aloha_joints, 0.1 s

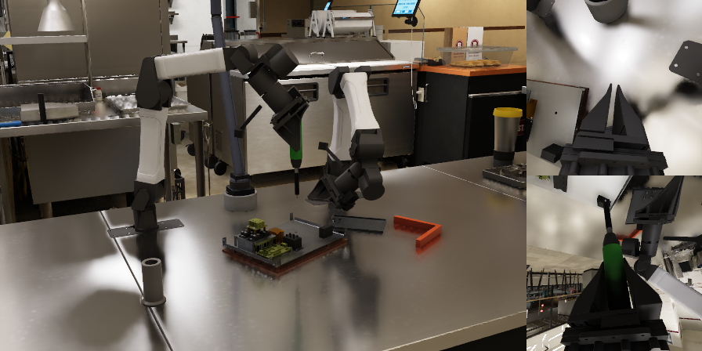R joints 51 7 75 57 83 -8, 309 29 1004, 31 57 -76, -88 48 0, 30. L joints 15 11 127 68 52 20, 182 145 823, -48 -51 -71, -34 86 -38, 9. Camera 1538 -589 1307, -89 38 -26, 40 92 -2
[0.265, 0.185, 2.210, 1.181, 0.903, 0.349, 0.12, 0.886, 0.124, 1.316, 0.998, 1.450, -0.137, 0.40]

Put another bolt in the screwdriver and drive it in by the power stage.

[0.346, 0.130, 2.170, 1.135, 1.107, 0.215, 0.12, 0.770, 0.123, 1.356, 0.976, 1.407, -0.192, 0.27]
